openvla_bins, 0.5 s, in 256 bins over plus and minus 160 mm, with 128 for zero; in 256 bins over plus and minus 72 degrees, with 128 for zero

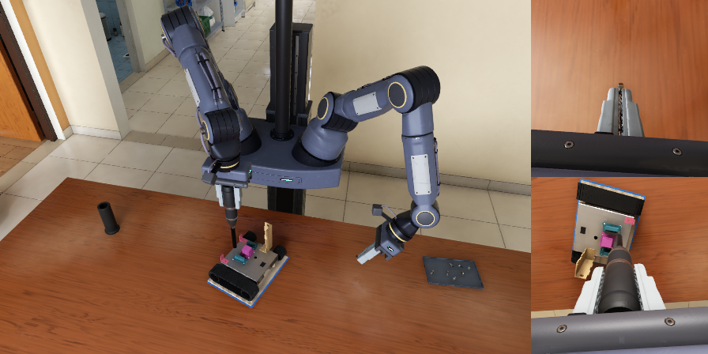R -90 63 971, 2 78 63, -97 -14 20, 32. L 276 230 1084, -58 64 50, 30 -41 86, 2. Base. Camera 915, -1 -78 -62

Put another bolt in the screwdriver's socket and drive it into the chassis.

128 124 124 128 128 128 0 80 126 134 151 98 124 0 128 128 128
